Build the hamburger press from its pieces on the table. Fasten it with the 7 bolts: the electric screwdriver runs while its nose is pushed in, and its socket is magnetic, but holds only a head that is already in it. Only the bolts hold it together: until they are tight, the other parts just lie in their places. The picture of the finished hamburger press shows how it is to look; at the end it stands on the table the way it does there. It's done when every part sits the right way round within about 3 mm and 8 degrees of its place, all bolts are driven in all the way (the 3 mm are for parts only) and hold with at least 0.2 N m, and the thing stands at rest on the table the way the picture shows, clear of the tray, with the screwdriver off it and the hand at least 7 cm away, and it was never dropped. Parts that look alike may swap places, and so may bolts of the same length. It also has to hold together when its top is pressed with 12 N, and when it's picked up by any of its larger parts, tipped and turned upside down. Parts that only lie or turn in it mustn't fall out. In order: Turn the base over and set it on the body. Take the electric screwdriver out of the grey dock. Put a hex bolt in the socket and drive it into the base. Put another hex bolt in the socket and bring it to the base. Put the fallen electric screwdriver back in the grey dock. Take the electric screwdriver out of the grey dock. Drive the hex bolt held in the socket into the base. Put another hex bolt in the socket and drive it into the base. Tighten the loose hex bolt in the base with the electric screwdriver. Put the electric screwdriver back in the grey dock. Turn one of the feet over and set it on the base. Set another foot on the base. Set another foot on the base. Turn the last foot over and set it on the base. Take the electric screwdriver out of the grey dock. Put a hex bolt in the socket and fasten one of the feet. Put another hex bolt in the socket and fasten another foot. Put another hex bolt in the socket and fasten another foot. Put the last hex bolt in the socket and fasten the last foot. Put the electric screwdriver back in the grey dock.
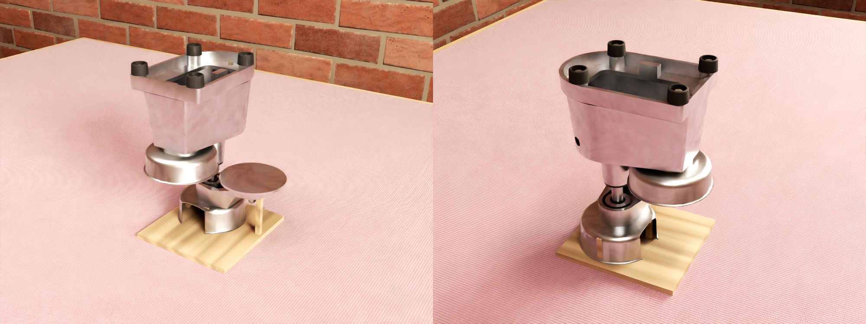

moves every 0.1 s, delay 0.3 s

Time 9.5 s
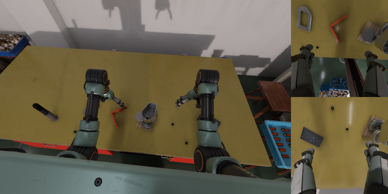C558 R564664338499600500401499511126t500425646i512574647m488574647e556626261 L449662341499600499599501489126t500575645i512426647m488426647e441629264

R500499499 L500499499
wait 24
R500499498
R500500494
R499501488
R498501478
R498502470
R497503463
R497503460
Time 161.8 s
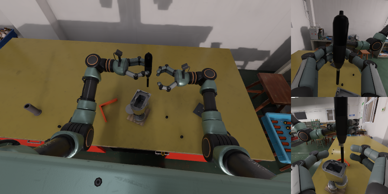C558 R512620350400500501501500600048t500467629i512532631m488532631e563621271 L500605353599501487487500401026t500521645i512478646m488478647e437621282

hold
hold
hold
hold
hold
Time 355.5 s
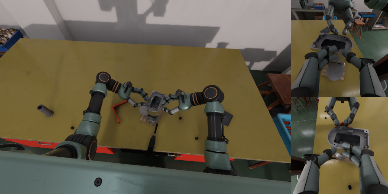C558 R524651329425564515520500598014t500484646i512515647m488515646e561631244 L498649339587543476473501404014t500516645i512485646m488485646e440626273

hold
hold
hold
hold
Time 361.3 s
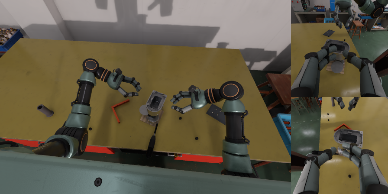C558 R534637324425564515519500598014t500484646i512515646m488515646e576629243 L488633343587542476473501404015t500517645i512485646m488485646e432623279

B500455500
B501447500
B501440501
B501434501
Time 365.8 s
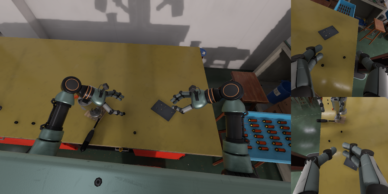C558 R534637325424564515519500598014t500484646i512515646m488515646e576629243 L464647328572570501519481404089t500553646i512448646m488448647e401622249

L462521474492481516500
L462522473492481516500
L463522473492480516500
L465521474492481515500
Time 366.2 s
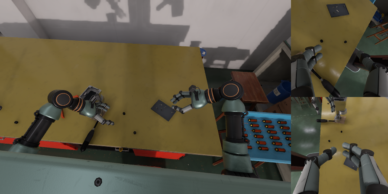C558 R534637325424564515519500598014t500484646i512515646m488515646e576629243 L448656318553585509549478416090t500554646i512447646m488448646e386611238

L463522474491481516500
L463521475491480516500
L465521475492480516500
L468519477492483515500
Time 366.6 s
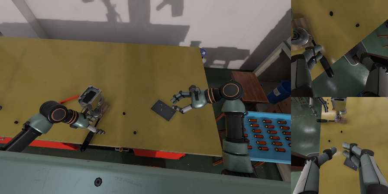C558 R534637325424564515519500598014t500484646i512515646m488515646e576629244 L432666308530595510575483435090t500554646i512447646m488447646e377600231

L472516479493485513500
L479512485495489510500
L486508490497493506500
L493503495498496503500
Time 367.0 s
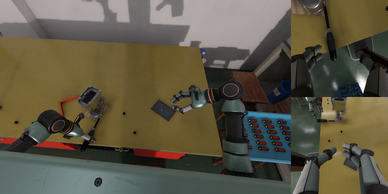C558 R534637325424564515519500598014t500484646i512515646m488515646e576629244 L417674299507600503591495459090t500554646i512447646m488447646e377599227

hold
hold
hold
hold
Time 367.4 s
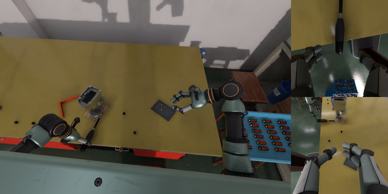C558 R534637325424564515519500598014t500484646i512515646m488515646e576629244 L412678295499600499595501468090t500554646i512447646m488447646e378599226

hold
hold
hold
hold
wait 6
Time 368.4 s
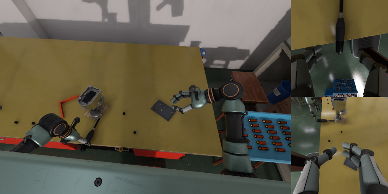C558 R534637325424564515519500598014t500484646i512515646m488515646e576629244 L412678296499600499595501468090t500554646i512447646m488447646e378599226

hold
hold
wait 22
L501501499t500498500i500502500m500501500
L501504500
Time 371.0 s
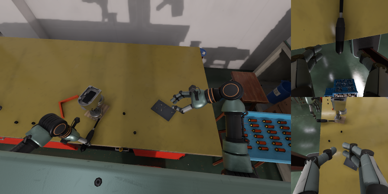C558 R534637325424564515519500598014t500484646i512515646m488515646e576629244 L412678296499600499595501468090t500554646i512447646m488447646e378599226

L501508500t500494500i500506500m500505500
L501513499m500505500
L501517498t500491500i500506500m500505500
L500519499i500506500m500505500
L500518499501499500500t500493500i500506500m500505500
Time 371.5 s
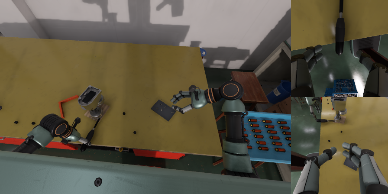C558 R534637325424564515519500598014t500484646i512515646m488515646e576629244 L412680296499600499595501468083t500550646i512451646m488450646e382604224

L500515499i500505500m500505500
L500513499t500501500i500504500m500505500
L501511499t500499500i500502500m500502500
L501510500t500493499i500506500m500505500
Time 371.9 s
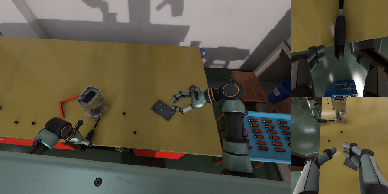C558 R534637325424564515519500598014t500484646i512515646m488515646e576629244 L412688296499600500595501468069t500542646i512457646m488456646e388609222

L500509500t500487498i500509499m500508499
L500508499t500487498i500510499m500510499
L500505499t500504500i500497500m500499500
L500503499t500509501i500494501m500496501
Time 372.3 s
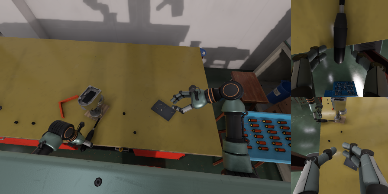C558 R534637325424564515519500598014t500484646i512515646m488515646e576629244 L412693296499600500595501468061t500539645i512462646m488460646e392613221

hold
hold
hold
hold
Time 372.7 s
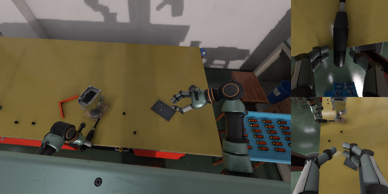C558 R534637325424564515519500598014t500484646i512515647m488515646e576629244 L412695296499600500595501468059t500538645i512463646m488462646e394614221

Lt500497500i500503500m500503500
Lt500495500i500505500m500505500
hold
Lt500495500i500505500m500505500
Lt500495500i500505500m500505500
Lt500495500i500505500m500505500
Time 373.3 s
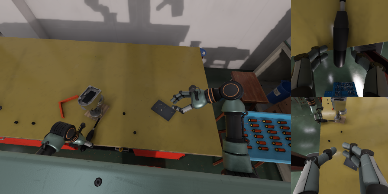C558 R534637325424564515519500598014t500484646i512515646m488515646e576629244 L412695296499600500595501468056t500537645i512464647m488464647e393614221

Lt500495500i500505500m500505500
Lt500496500i500505500m500505500
Lt500495500i500505500m500506500
Lt500496500i500505500m500505500
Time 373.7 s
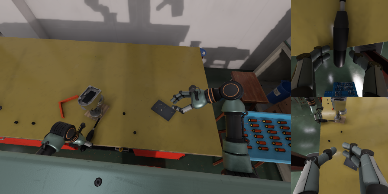C558 R534637325424564515519500598014t500484646i512515646m488515646e576629244 L412695296499600500595501468046t500532645i512469647m488469647e393614221

Lt500495500i500505500m500505500
Lt500496500i500505500m500506500
Lt500496500i500505500m500506500
Lt500501500i500505500m500502500
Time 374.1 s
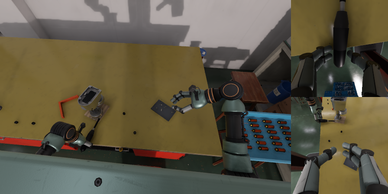C558 R534637325424564515519500598014t500484646i512515646m488515646e576629244 L412695296499600500595501468035t500527645i512475647m488475647e393614221

Lt500497499i500502499m500503499
Lt500493498i500505498m500506498
Lt500488496i500507497m500508497
Lm500508497
Lt500489497i500508498m500509497
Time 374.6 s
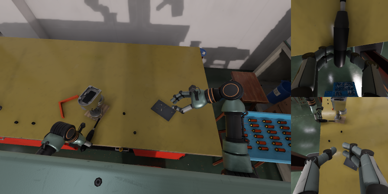C558 R534637325424564515519500598014t500484646i512515646m488515646e576629244 L412695296499600500595501468029t500524645i512478647m488479647e393613221

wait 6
L501498499
L501496499
L501493499
L501490499
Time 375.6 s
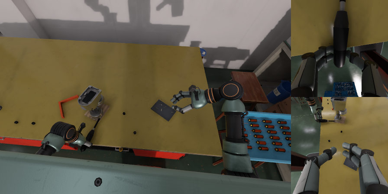C558 R534637325424564515519500598014t500484646i512515647m488515646e576629244 L412695296499600500595501468028t500523645i512478647m488479647e394614221

L500486500
L500484500
L500483500
L501484500
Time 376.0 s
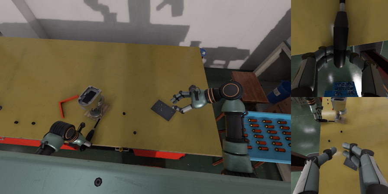C558 R534637325424564515519500598014t500484646i512515646m488515646e576629244 L412693296499600500595501468028t500523645i512478647m488479646e391612221

L501484501m500508498
L501485502
L502484502
L502484503
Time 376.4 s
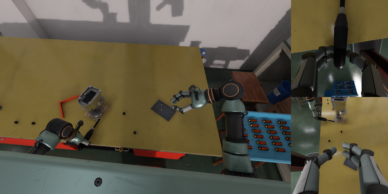C558 R534637325424564515519500598014t500484646i512515646m488515646e576629244 L412687296499600500595501469028t500523645i512479647m488479646e386608223

L502484503
L502484503
L502484503
L502485503
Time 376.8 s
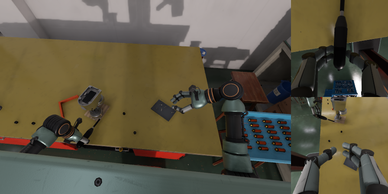C558 R534637325424564515519500598014t500484646i512515646m488515646e576629244 L413681297499600500595501468028t500523645i512478647m488479647e382605225

L503485504i500508497
L503486504
L503485505
L502486504
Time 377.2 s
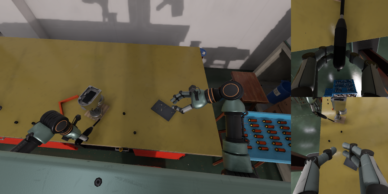C558 R534637325424564515519500598014t500484646i512515646m488515646e576629243 L413675299499600500595501468027t500523645i512479647m488479647e379601228

L501486504
L501485505
L502485506i500506498
L503485506m500509497
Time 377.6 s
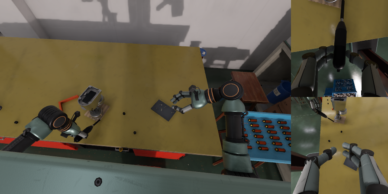C558 R534637325424564515519500598014t500484646i512515646m488515646e576629243 L414670301499600500595501468027t500523645i512480646m488479647e376599231

L503486506
L503485506
L503486506
L503486506i500504499
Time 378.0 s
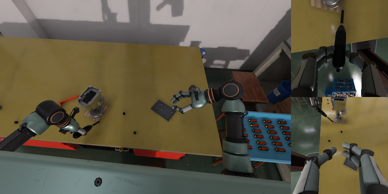C558 R534637325424564515519500598014t500484646i512515646m488515646e576629243 L415664304499600500595501468026t500522645i512481646m488478647e374597235

L503486506
L503486506t500489496i500504499m500511497
L503486505
L503485504
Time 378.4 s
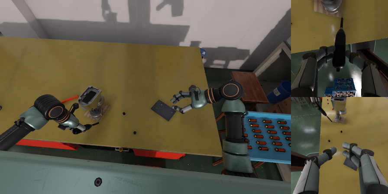C558 R534637325424564515519500598014t500484646i512515646m488515646e576629243 L416659307499600500595501468025t500522645i512482645m488479647e374597239

L503484504
L502485503
L502485502i500502500
L502487501t500490497
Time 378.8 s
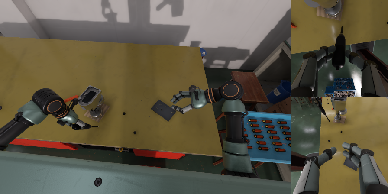C558 R534637325424564515519500598014t500484646i512515646m488515646e576629243 L417654309499600500595501468024t500522645i512483645m488478647e373596242

L501490501
L501492501
L501494500m500512496
hold
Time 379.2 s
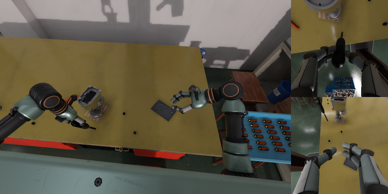C558 R534637325424564515519500598014t500484646i512515646m488515646e576629243 L417649310499600500595501468024t500521645i512483646m488478647e371592244

hold
hold
hold
hold
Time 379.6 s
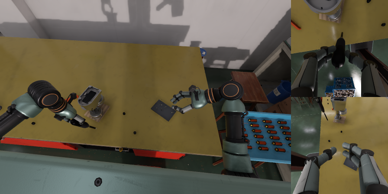C558 R534637325424564515519500598014t500484646i512515646m488515646e576629243 L417647311499600500595501468024t500521645i512483646m488478647e371592245

hold
hold
hold
hold
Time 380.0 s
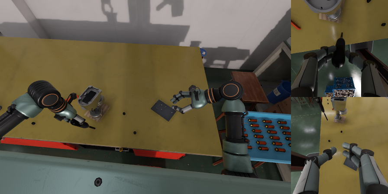C558 R534637325424564515519500598014t500484646i512515646m488515646e576629243 L417648311499600500595501468024t500521645i512483646m488478647e371592245

hold
hold
hold
hold
